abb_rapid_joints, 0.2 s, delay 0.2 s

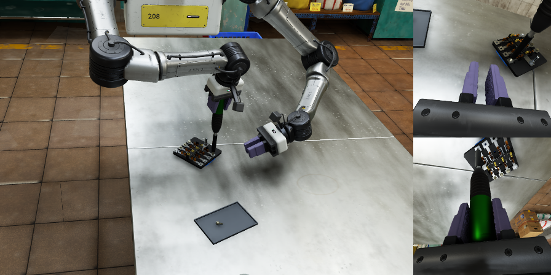R joints 77 0 -95 101 91 -90 82, 324 104 200, -24 -9 -97, 34 -94 0, 31. L joints 8 54 -40 104 -58 43 -90, 391 206 76, 16 -92 -35, -99 -17 0, 15. Torso joints 374. Base. Camera 1389 -206 867, -79 21 -58, 20 98 9
T_ROB_R: MoveAbsJ [76.9,0.1,-94.6,101.4,91.2,-90.4,81.8], vmax, fine, tool0;
T_ROB_R: g_MoveTo 31.0;
T_ROB_L: MoveAbsJ [8.2,53.8,-39.8,103.5,-57.9,43.2,-89.9], vmax, fine, tool0;
T_ROB_L: g_MoveTo 14.8;
Set_torso [373.5];
Set_base [0.0,0.0,0.0];

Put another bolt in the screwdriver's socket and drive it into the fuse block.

T_ROB_R: MoveAbsJ [76.8,0.1,-94.7,101.3,91.1,-90.3,81.7], vmax, fine, tool0;
T_ROB_R: g_MoveTo 0.0;
Set_base [0.1,0.0,0.0];
